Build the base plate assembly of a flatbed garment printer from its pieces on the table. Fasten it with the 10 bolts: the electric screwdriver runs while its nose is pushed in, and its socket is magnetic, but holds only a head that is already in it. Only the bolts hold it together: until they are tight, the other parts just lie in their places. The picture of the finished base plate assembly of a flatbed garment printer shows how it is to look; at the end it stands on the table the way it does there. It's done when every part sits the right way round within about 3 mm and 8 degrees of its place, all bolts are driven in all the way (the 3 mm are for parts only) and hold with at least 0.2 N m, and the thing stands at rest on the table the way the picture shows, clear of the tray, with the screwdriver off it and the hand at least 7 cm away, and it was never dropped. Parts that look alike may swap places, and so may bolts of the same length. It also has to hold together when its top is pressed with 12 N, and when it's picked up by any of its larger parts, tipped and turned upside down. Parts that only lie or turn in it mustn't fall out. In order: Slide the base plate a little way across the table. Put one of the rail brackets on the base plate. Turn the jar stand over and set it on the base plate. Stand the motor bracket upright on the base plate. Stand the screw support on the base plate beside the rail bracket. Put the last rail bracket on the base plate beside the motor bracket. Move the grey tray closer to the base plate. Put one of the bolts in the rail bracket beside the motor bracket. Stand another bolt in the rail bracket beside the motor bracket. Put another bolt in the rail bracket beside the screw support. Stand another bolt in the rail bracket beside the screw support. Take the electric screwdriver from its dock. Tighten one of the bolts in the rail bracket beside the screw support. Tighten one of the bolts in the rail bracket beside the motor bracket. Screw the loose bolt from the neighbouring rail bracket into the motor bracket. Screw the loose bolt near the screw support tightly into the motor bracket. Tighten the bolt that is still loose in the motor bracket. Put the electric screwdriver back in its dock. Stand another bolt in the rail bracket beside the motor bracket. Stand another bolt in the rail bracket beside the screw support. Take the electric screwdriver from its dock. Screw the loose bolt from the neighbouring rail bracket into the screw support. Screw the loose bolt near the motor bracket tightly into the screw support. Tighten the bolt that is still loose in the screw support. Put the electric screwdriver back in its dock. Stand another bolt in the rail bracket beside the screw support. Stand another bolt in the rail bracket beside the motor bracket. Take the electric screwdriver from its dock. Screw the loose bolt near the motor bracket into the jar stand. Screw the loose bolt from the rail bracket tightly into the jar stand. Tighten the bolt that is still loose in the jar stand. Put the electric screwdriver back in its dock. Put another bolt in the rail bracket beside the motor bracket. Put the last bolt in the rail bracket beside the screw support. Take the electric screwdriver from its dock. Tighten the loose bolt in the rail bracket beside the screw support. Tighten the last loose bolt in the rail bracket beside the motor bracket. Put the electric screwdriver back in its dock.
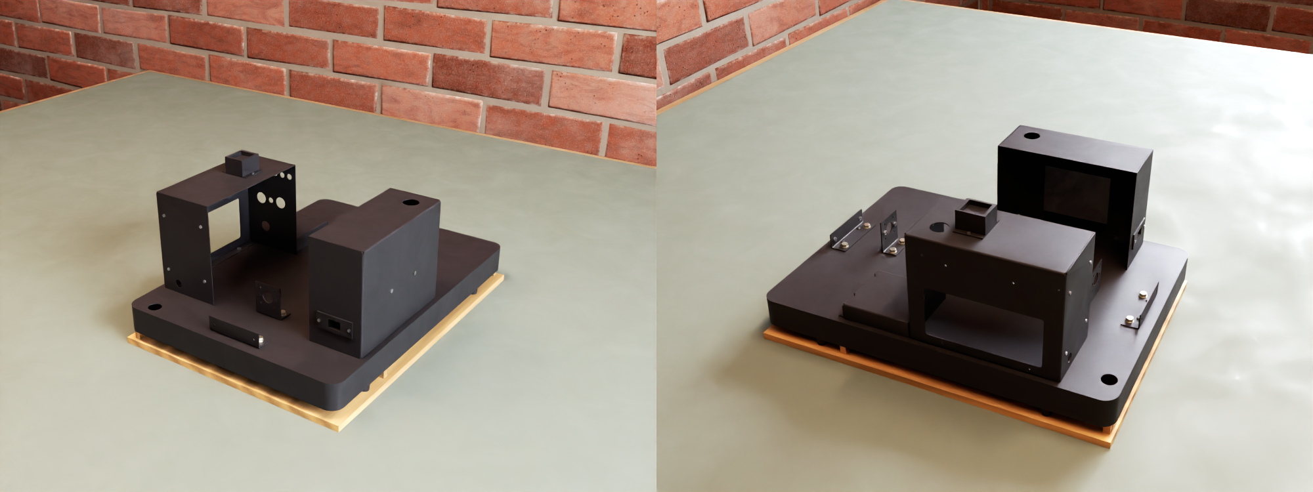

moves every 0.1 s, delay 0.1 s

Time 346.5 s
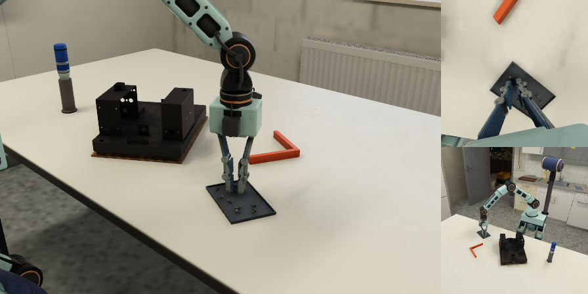C525 R512622466501600500597499475012e445495461

R500501500
hold
hold
hold
R500501500
R500502500
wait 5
R500502500500500500494
R500502500500500500494
R500502500500500500494
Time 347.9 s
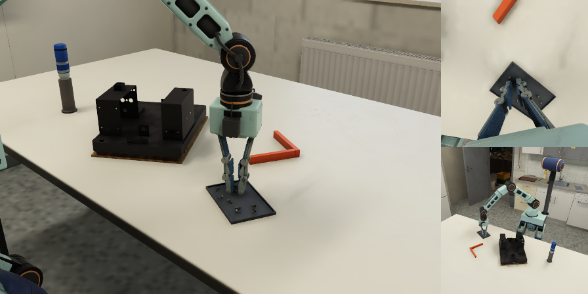C525 R512622466501600500597500474007e445495461

hold
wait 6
R501500500
R501496500
R500490501500501500500
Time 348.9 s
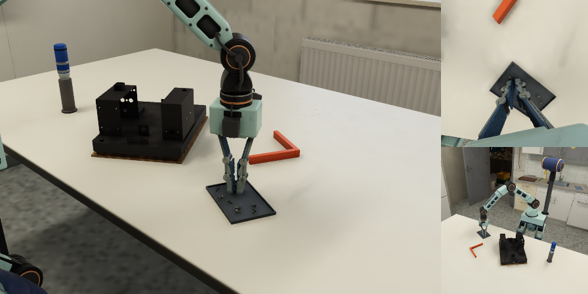C525 R512622466500600500597500474006e445495461

R498482503500503500500
R496477507500507500500
R492474514500514500500
R488473522500521501500
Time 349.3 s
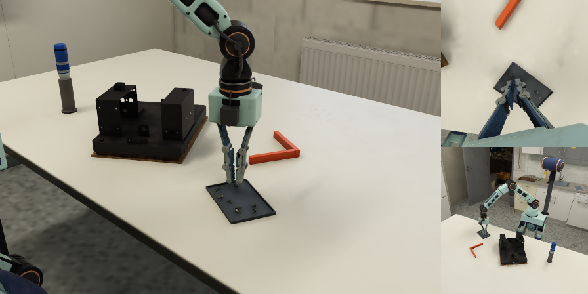C525 R511614468501600500594499467006e440489463

R485474530500527501500
R483477535500530500500
R483478536500532500500
R483478536500533501500
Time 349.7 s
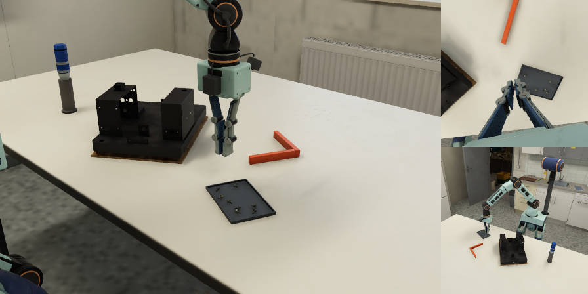C525 R504603482501600500572499431006e431482473

R482477536500533501500
R481476536500533501500
R480476536500533501500
R481480534500533500500
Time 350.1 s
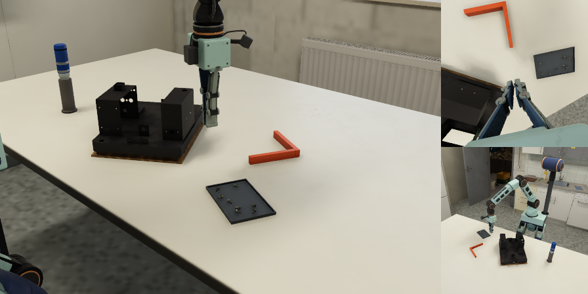C525 R496592497500600500530500405006e421477481

R480483534500534500500
R478486535500534501500
R478491537500535501500
R478495537500535500500
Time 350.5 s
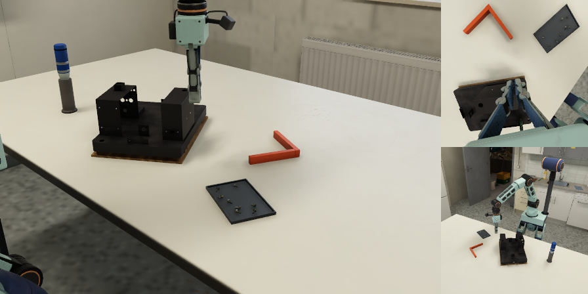C525 R487585513500600500479500402006e412475489

R480499532500531500500
R483501526500525500500e487502517
R489502518500517501500
R494502512501510500500
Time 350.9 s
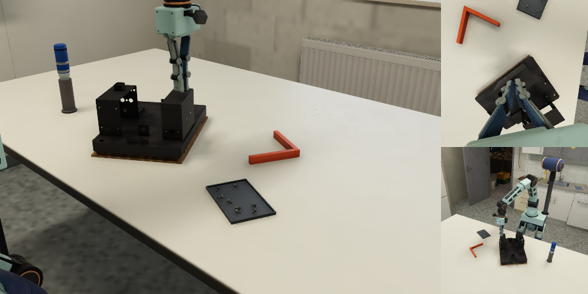C525 R478585526500600500440500420006e406475496

R499501504501504500500
hold
hold
hold
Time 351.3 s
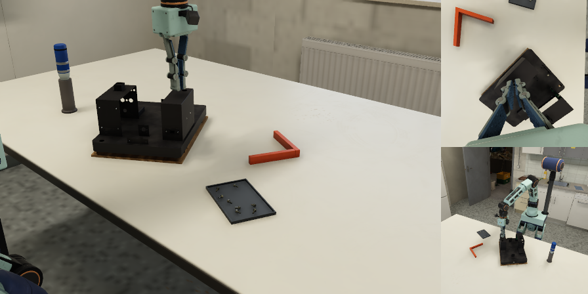C525 R478585528500600501436501424006e406475496

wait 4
R500502500
R500505500
R500508500
R500509500
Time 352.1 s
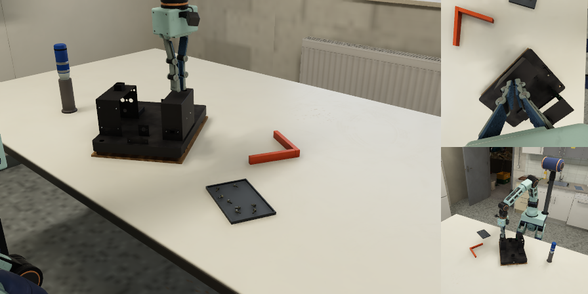C525 R478587528500600501436501423006e406476497

R500507500
R500504499
R500502499
hold
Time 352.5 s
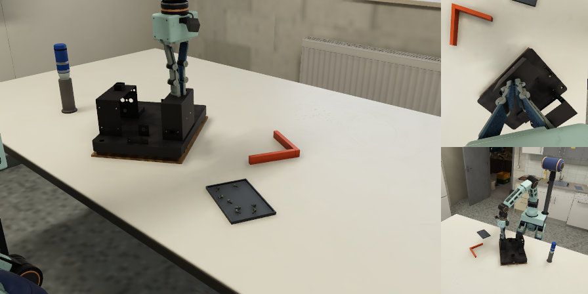C525 R478589528500600501436501423006e407477497

hold
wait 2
R500501500499500500506
hold
hold
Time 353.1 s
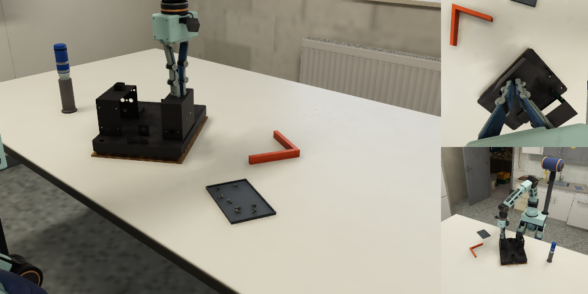C525 R478589528500600500436500423012e407477497

hold
hold
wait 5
R500500500
R500499500
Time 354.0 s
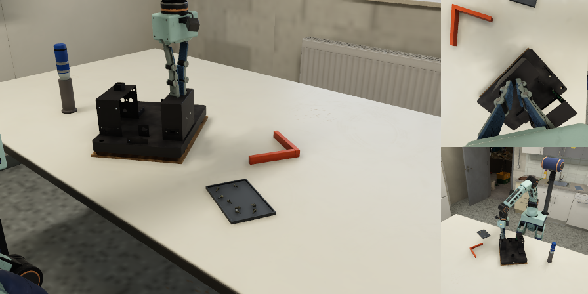C525 R478589528500600500436500423013e407477497

R500497500499500498500
R500494501497500496500
R499493502494500493503
R498494501490500489500
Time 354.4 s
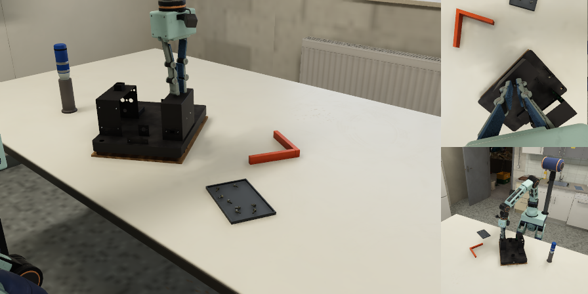C525 R478587528506600495436500424015e403476498

R497495501488500486494
R496497502486500483500
R497500503484500481496
R496501504483500481500
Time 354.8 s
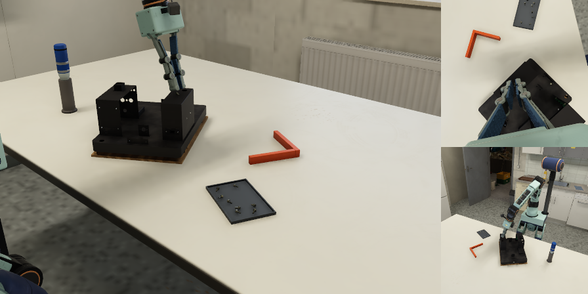C525 R476585529530592476436501423007e389477508

R496501503483500481500
R497501502484500481500
R497501503484500481500
R497502504483500481500
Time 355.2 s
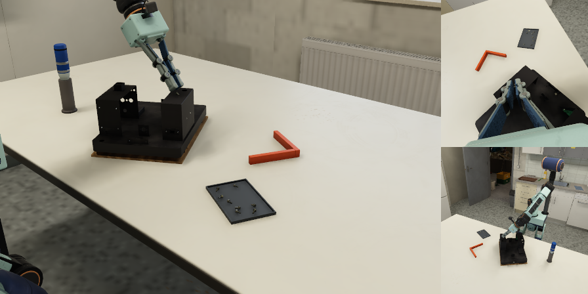C525 R474586530556569454436500423007e373489523

R496502504484500481493
R496503502484500481500
R497502502485500482500
R498502502487500485500
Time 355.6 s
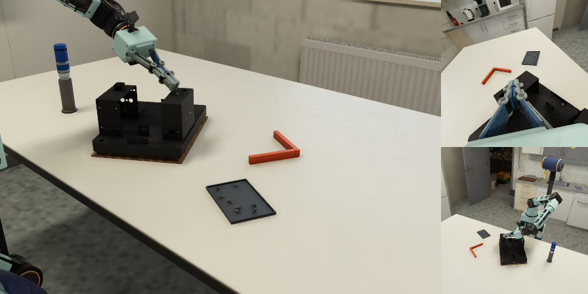C525 R473587532570539441436500423000e359511535

R499502501490500488500
R499502500494500492500
R500501500497500496500
R500500500498500498500
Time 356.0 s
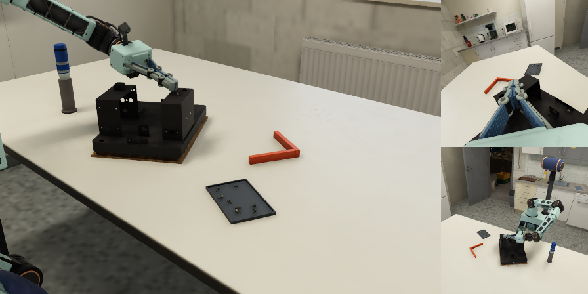C525 R472587532574527438436501423000e355522539

hold
hold
hold
hold
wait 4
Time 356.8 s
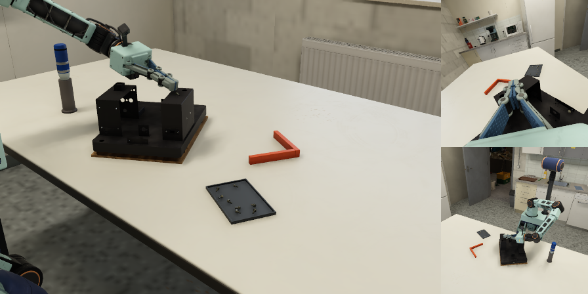C525 R472587532574526438436500423000e355523539

hold
R500502500
R501504499
R501505499
R502504498
R502503498
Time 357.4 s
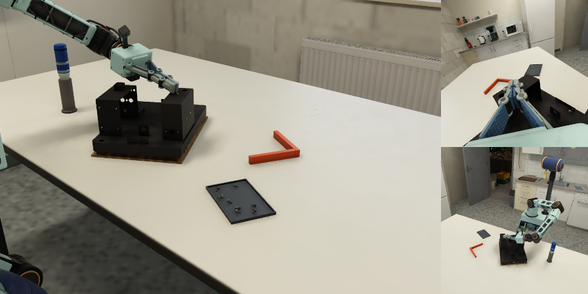C525 R473589532574526438436500423000e355524539

R502501498
R502500499
hold
hold
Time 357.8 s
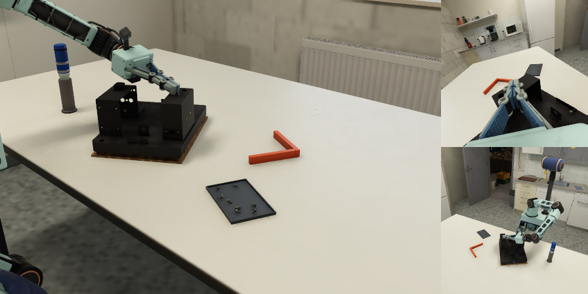C525 R474589531574526438436500423000e356525539

R500500500
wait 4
R499499501
R498499502
R499499501
R500500500500500501514
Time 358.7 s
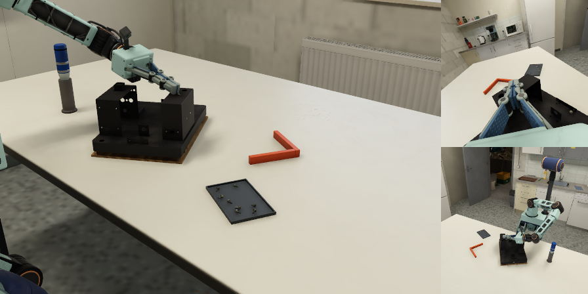C525 R473589531574526438436500423000e356524539

R500500500500500501513
hold
hold
hold
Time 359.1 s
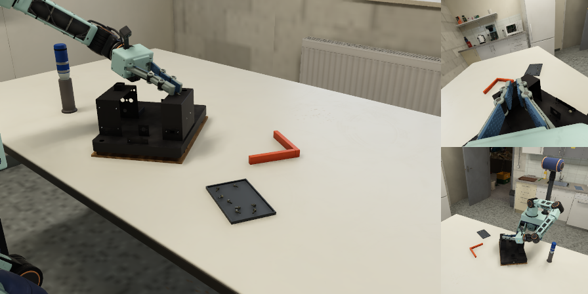C525 R473589531574527438436500423013e356524539

R501499499
R502499498
R503500497
R503500498
R502500499
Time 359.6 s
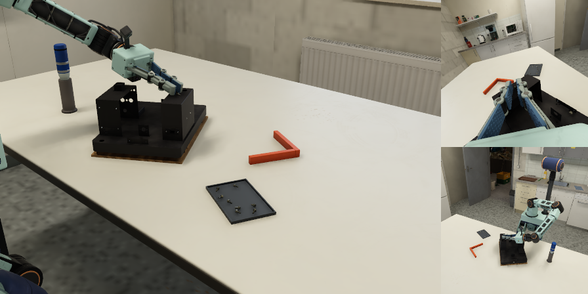C525 R474589530574527438436500423013e356524539

hold
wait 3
R500501500
R500503500
R500503500
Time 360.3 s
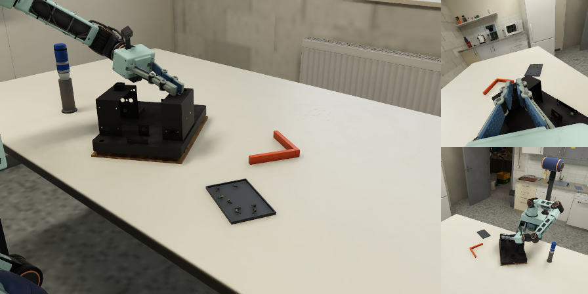C525 R474589530574527438436500423013e357524539

hold
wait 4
R500501500500500500487
hold
hold
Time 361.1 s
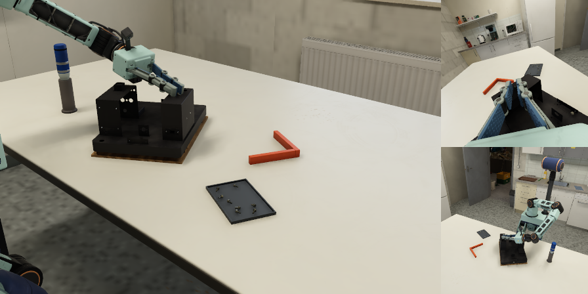C525 R474590530574527438436500423007e357525539

hold
hold
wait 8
R500499500
R500497499501500501500
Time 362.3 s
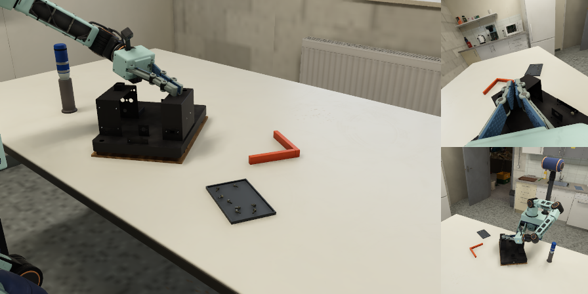C525 R474589530574527438436500423006e356525539

R501494499504500504500
R501492499507500507500
R502492499510500512500
R502492498513500516500
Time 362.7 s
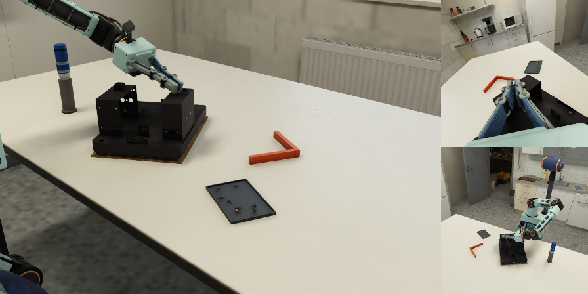C525 R475586530569544443436500423006e359512536

R503494497515500518500
R503496497516500519500
R501496498514496518500
R500496497512490516500
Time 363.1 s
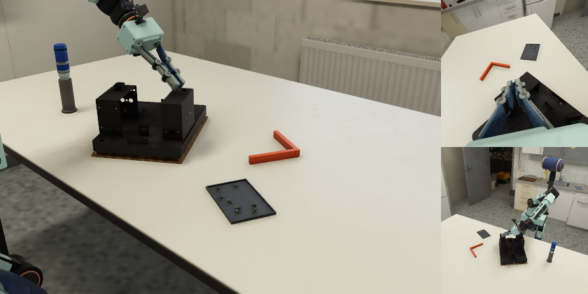C525 R476584529555572458440500420006e371490523

R497497497510482514500
R495498496508476513500
R494499496505472511500
R494500497503469511500
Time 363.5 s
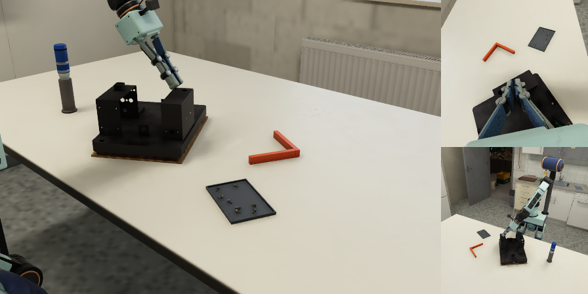C525 R474583527552584483468500405006e378472503

R493500498502468512500
R493500498501467512500
R494500498500467512500
R494500498498466512500
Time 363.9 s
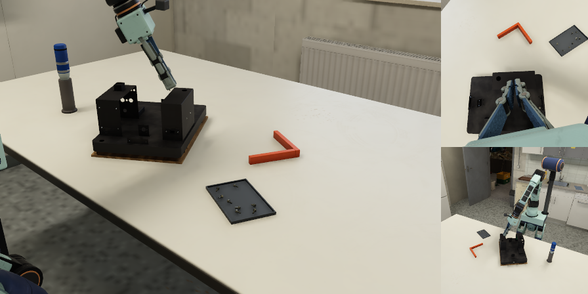C525 R471584526539592506517500401006e388464483

R493499499497467511500
R492500500496467510500
R492501500494467510500
R492502500493466509500
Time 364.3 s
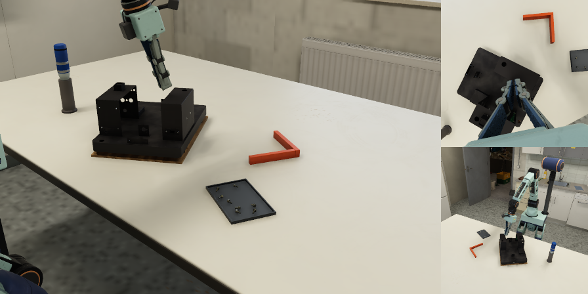C525 R468583526519597514562499422006e396463476

R492502500492467508500
R490502500491467507500
R491505500491469505500
R492510500492474504500
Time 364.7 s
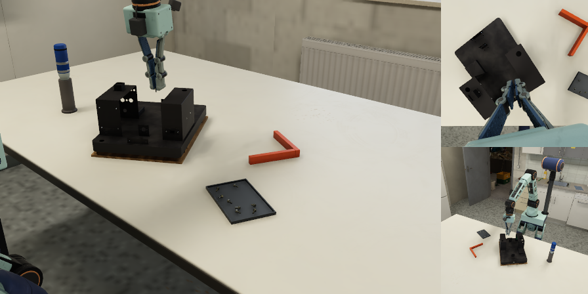C525 R464584526504600507592500460006e403466478

R494517500493480502500
R497524500495486501500
R498528500498493500500
R499528500
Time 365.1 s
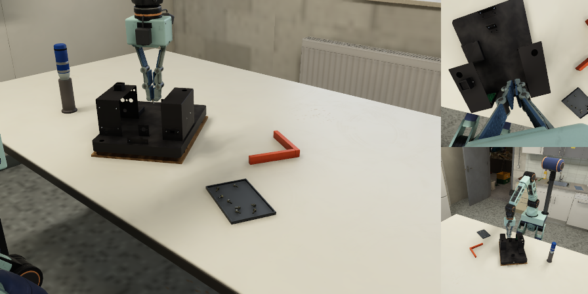C525 R462594526500600500598500482006e408470483

R500522500
R500515500
R500508499500500500500
hold
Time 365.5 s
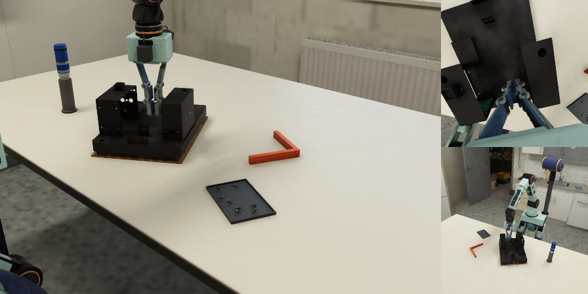C525 R462601526500600500598500482006e411473485

R500500500
hold
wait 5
R499500496
R498501490
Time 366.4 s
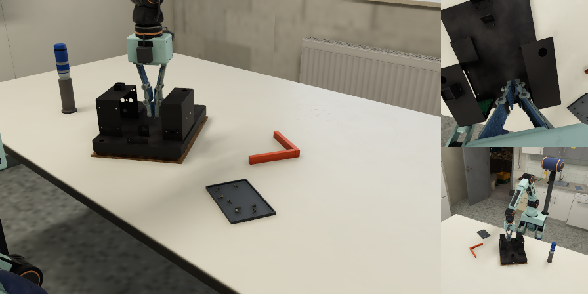C525 R462602525500600500598500482006e411472485

R497502482
R495503475
R494506474
R495510478
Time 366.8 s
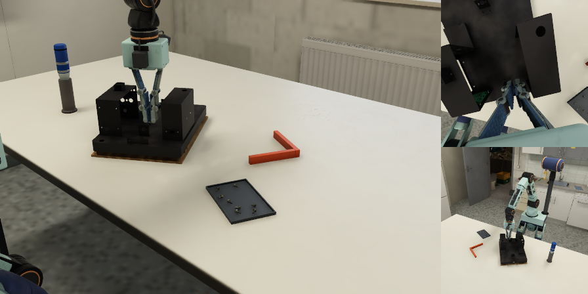C525 R460604514501600500598499482006e410470480

R497515485
R498517492
R499514497
R500508499
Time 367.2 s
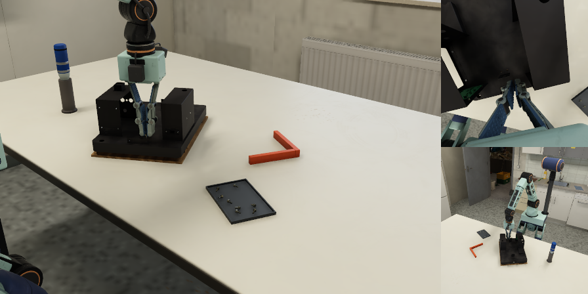C525 R459610511500600500598500482006e413472481

hold
hold
hold
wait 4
R500500500501500499500
